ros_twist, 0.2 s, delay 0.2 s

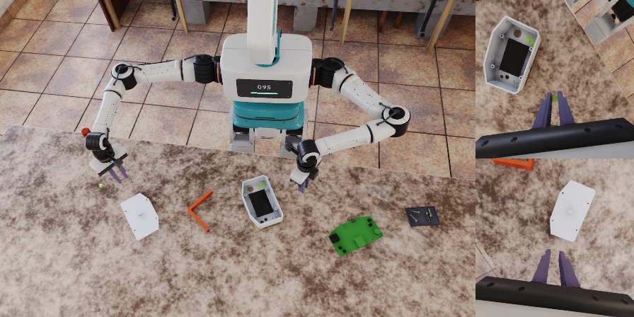R 412 -566 891, -1 1 -100, 77 -64 -1, 21. L 396 168 881, 0 1 -100, -84 55 1, 15. Base. Camera 1091 85 2176, -53 -12 -84, -11 99 -7

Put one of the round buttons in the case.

right_twist: {linear: {x: -0.032, y: -0.193, z: -0.098}, angular: {x: -0.01, y: -0.03, z: 0.12}}
right_gripper: {position: 0.026}
left_twist: {linear: {x: 0.127, y: -0.179, z: -0.002}, angular: {x: -0.02, y: 0.02, z: -0.72}}
left_gripper: {position: 0.000}
cmd_vel: {linear: {x: 0.000, y: 0.000}, angular: {z: 0.00}}
